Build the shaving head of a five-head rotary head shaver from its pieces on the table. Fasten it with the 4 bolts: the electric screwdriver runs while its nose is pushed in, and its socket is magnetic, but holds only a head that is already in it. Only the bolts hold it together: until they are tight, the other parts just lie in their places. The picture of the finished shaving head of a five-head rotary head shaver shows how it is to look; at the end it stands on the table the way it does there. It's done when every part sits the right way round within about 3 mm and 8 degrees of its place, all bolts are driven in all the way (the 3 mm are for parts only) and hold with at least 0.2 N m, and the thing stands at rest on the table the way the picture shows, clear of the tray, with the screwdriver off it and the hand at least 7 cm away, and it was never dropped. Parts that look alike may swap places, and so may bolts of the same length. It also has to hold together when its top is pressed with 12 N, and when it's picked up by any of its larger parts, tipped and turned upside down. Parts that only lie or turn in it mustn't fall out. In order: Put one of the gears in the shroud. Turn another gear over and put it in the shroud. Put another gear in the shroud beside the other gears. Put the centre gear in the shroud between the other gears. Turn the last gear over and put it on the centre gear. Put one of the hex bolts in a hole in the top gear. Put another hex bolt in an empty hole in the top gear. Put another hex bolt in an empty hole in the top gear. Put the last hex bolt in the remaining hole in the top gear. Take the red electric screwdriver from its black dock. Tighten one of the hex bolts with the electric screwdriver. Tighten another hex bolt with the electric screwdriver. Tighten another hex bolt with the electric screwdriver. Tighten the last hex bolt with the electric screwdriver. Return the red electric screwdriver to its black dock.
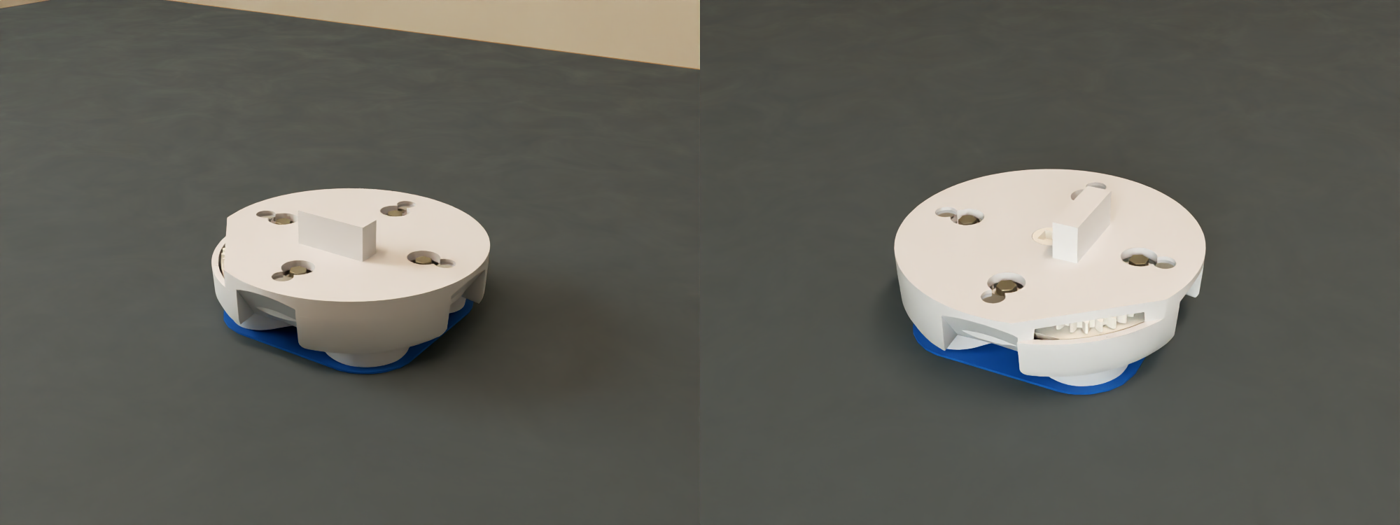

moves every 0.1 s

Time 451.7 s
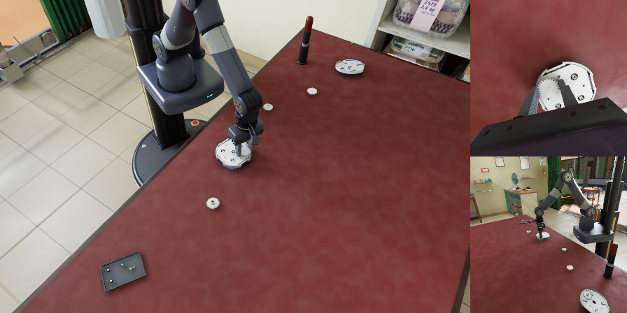C552 R508735439498600498416497446041e474614486

R500503500
R500502500
hold
R499502501
hold
R499501500
hold
R498502501
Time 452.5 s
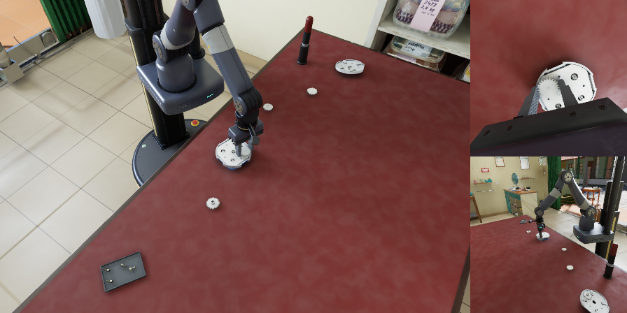C552 R508735439498600498416497446041e474614486

R497502500
R496502500
hold
R494502501
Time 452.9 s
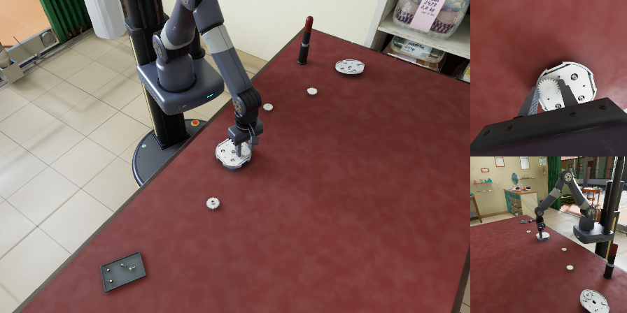C552 R508735439499600498416498445041e474614486

R493502501
hold
R494502501
R496502501
